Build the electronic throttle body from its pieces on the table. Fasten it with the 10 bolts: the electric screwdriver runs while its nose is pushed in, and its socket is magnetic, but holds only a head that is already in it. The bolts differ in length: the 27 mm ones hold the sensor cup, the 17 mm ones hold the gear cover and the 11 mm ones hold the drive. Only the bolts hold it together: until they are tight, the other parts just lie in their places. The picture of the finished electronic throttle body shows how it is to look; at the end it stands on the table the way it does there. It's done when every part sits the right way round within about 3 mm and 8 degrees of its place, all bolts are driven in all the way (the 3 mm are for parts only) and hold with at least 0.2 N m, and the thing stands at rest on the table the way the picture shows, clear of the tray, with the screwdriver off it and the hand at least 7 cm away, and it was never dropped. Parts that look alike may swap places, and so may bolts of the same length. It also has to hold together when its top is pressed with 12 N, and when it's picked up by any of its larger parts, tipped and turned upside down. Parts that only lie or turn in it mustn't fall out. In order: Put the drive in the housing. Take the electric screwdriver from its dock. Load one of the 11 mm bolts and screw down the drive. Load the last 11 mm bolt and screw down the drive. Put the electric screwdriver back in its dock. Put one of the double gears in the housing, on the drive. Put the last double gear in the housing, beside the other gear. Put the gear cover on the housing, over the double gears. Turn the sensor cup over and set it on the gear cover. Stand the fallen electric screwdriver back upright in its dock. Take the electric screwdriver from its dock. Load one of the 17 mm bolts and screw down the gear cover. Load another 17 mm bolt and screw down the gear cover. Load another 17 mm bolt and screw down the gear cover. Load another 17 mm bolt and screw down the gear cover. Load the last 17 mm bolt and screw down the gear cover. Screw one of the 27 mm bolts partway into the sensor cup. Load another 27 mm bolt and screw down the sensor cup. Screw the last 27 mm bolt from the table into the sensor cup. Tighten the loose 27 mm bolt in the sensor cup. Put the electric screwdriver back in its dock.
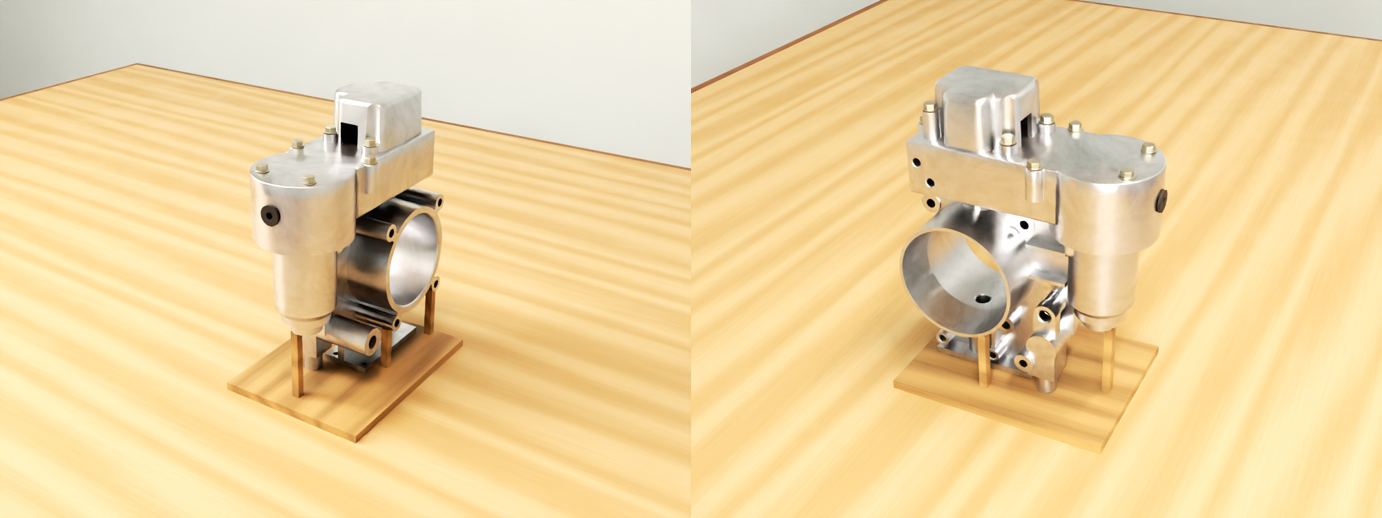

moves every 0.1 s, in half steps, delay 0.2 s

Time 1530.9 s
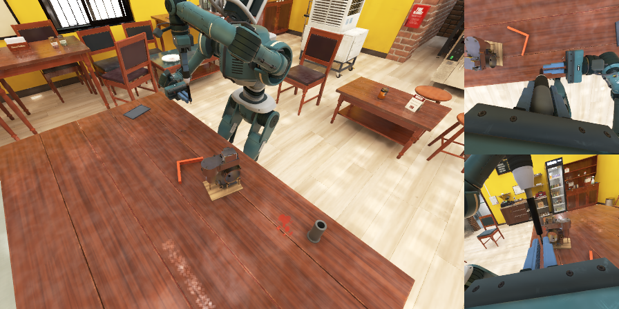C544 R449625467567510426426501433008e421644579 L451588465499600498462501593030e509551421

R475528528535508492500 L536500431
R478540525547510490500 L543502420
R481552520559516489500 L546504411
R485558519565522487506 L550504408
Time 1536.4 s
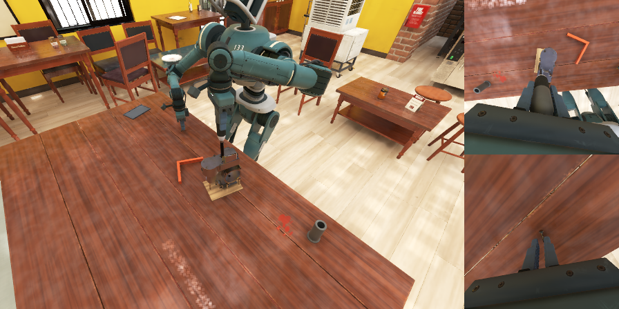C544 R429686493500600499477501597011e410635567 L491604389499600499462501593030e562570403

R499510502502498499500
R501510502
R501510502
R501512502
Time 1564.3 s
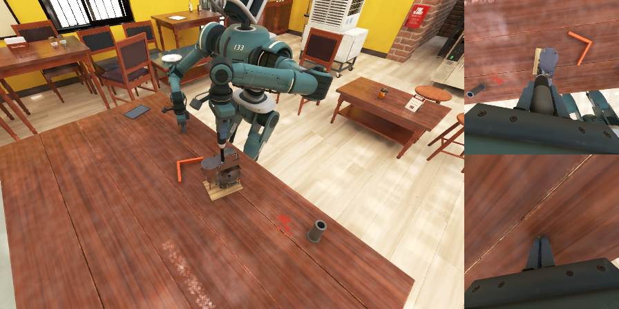C544 R429692494500600500476500597003e411636567 L491613389498600500462499593030e564574402

hold
hold
hold
L499514498
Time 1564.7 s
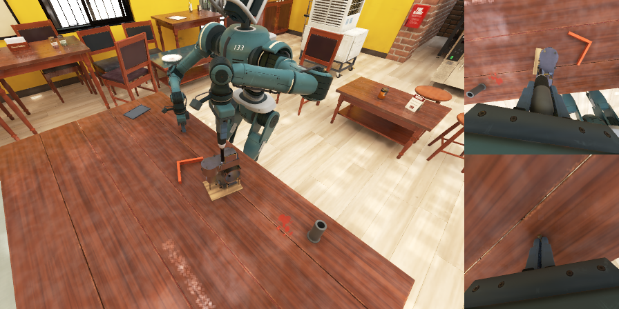C544 R429692494500600500476500597003e411636567 L491613389498600500462499593030e564574402

hold
hold
hold
hold
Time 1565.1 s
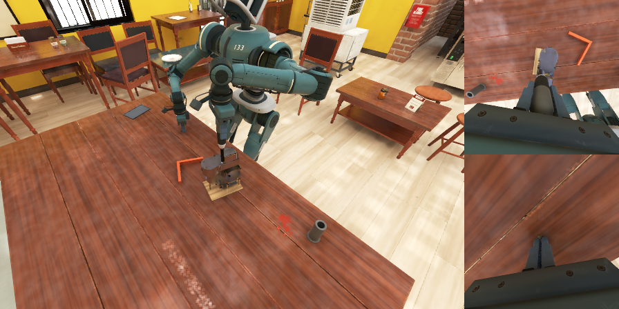C544 R429692494500600500476500597003e411636567 L491613389498600500462499593030e564574402

hold
hold
hold
L500514500
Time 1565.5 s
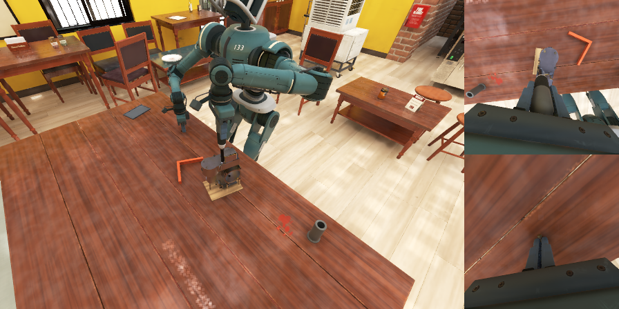C544 R429692494500600500476500597003e411636567 L491613389498600500462499593030e564574402

hold
hold
hold
hold
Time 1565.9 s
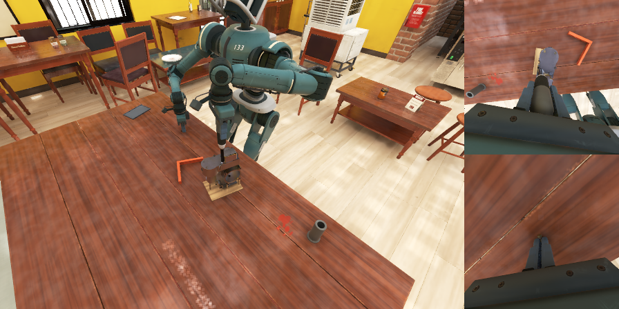C544 R429692494500600500476500597003e411636567 L491613389498600500462499593030e564574402

hold
L499514498
hold
hold
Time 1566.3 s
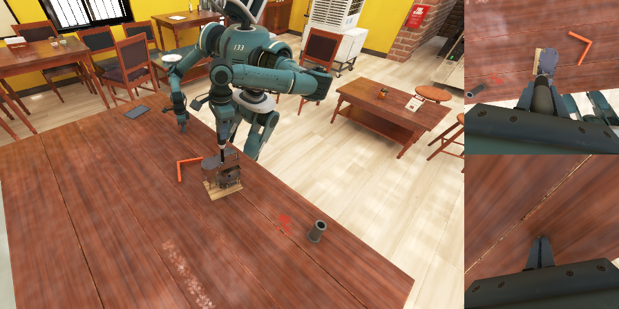C544 R429692494500600500476500597003e411636567 L491613389498600500462499593030e564574402

hold
hold
L500514500
hold
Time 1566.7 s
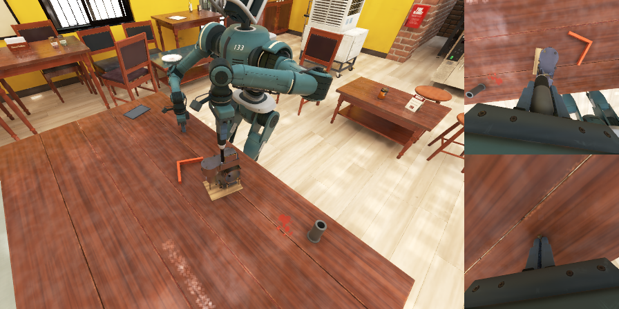C544 R429692494500600500476500597003e411636567 L491614389498600500462499593030e564574402

L499514498
hold
hold
hold
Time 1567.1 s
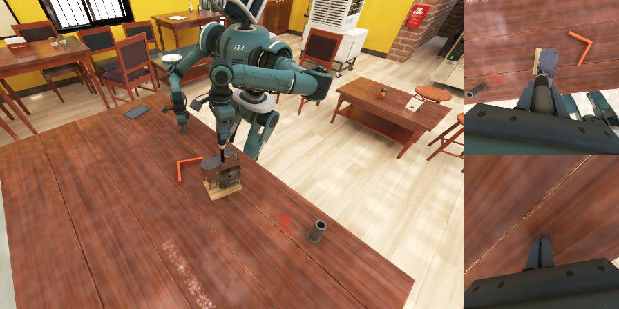C544 R429692494500600500476500597003e411636567 L491614389498600500462499593030e564574402

hold
hold
hold
hold
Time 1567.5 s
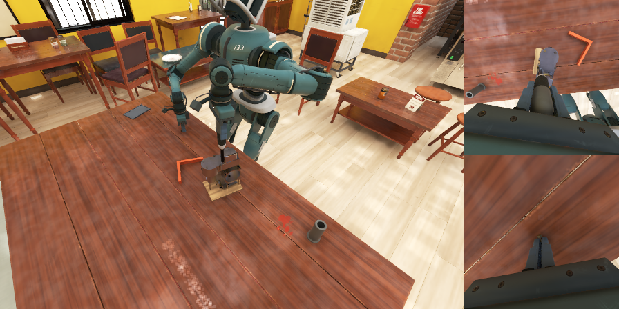C544 R429692494500600500476500597003e411636567 L491614389498600500462499593030e564574402

hold
Le466636485
Re501500502
Le479604492
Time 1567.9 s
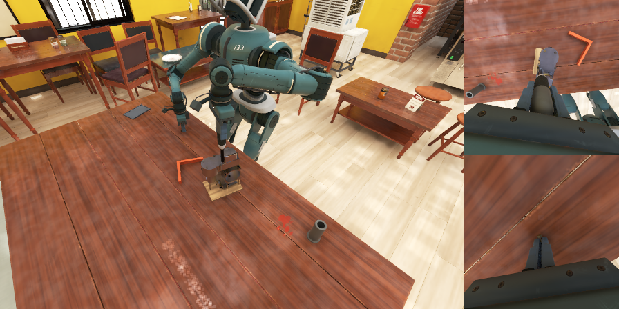C544 R429692494500600500476500597003e411636567 L491614389498600500462499593030e564574402

hold
hold
hold
L499512498
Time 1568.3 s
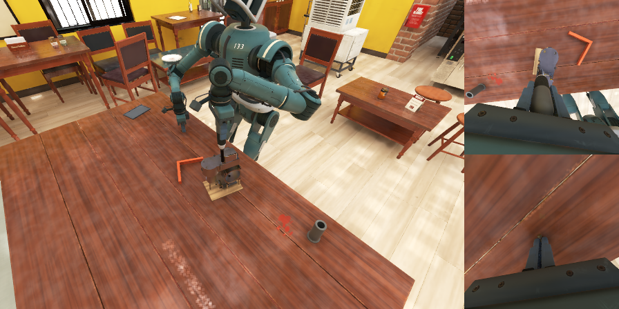C544 R429692494500600500476500597003e412635567 L491614389497600500462499592030e559590400

hold
L499512498500500500500
hold
hold
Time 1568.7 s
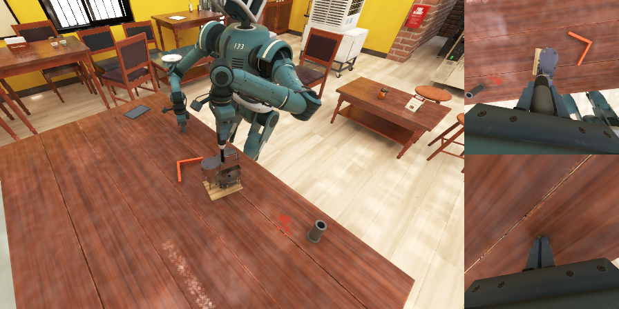C544 R429692494500600500476500597003e412635567 L491614389497600500462499593030e559591400

hold
hold
hold
hold
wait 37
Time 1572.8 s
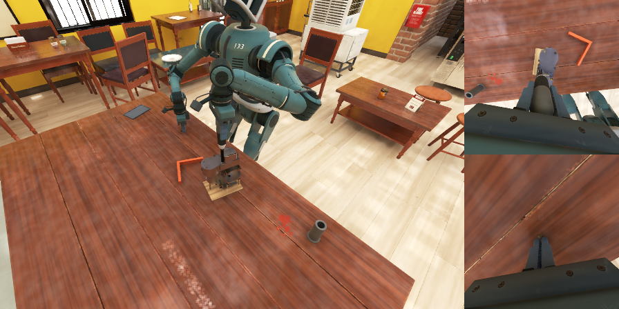C544 R429692494500600500476500597003e412635567 L491614389497600500462499592030e559591400

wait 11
R500496500 L499510498
R500488500 L501506498e506494500
R501478498498498499500 L499498498
R503468497498496499500 L500486500e502484499
R505458494494488495500 L500472500
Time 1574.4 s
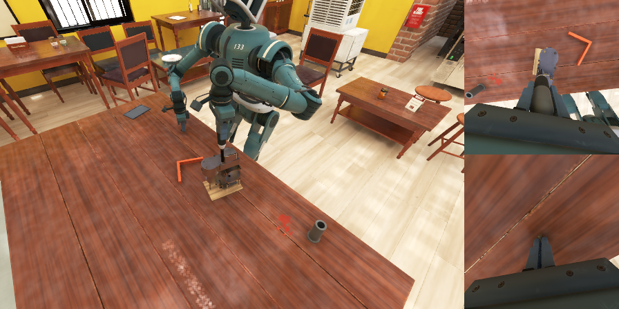C544 R429690494500600500476500597003e411635567 L491613389497600500462499593030e559590400

R507452489488480493500 L501454502500498500500e498466499
R513450481480468487500e488480516 L496446514500494500500e494456500
R517448474473458485500 L487446527500488500500e490450501
R521450471464448484500 L479452542499478498500e482454503
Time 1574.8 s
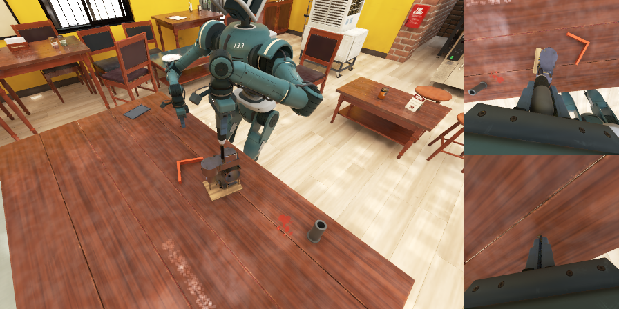C544 R430680492505600493465508593003e410632568 L491606389497600500461499592030e559586400

R525448465457442483500 L469456555500470500500e478448504
R529454464454440485500 L463470572500462500500e475448506
R528452462449442490500 L456478584500456500500e471440509
R527452465444444494500 L454486589501454498500e465436515
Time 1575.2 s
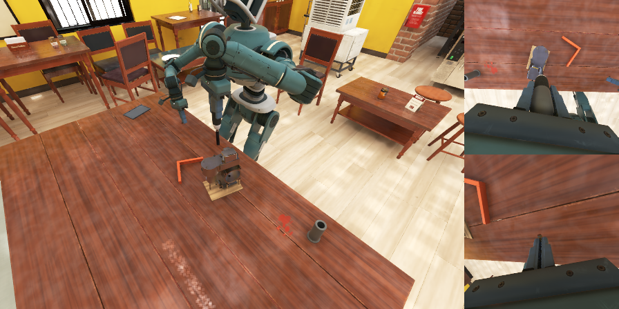C544 R435669485523593472435536567003e407629573 L485597399498600500445499584030e556575401

R527448465441446497500 L452488590501452498500
R526446467439450499500 L452486590500450500500e446458514
R526446467437454504500 L450484590500450500500
R526446467433458507500 L452484591500452500500
